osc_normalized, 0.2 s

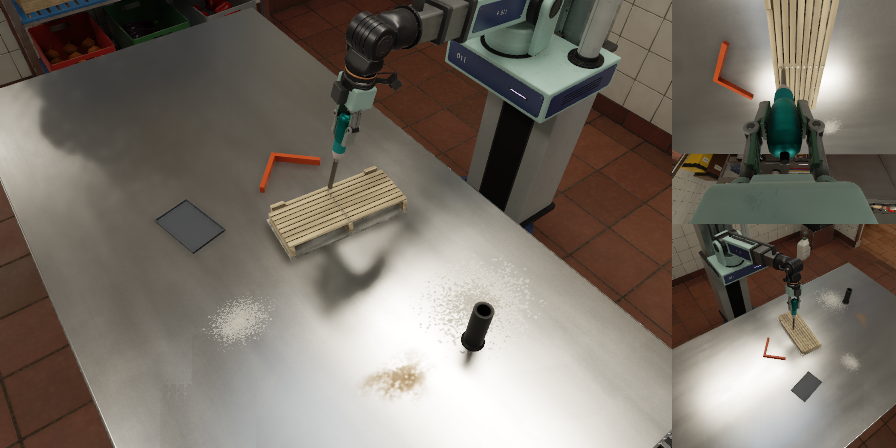R 651 71 227, 19 -10 -98, 12 99 -8, 34. Base. Camera 1202 821 987, -38 -54 -75, -82 58 0

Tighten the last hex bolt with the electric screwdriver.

[0.062, -0.063, 0.036, 0.063, 0.096, -0.002, 0.50, 0.000, 0.000, 0.000]
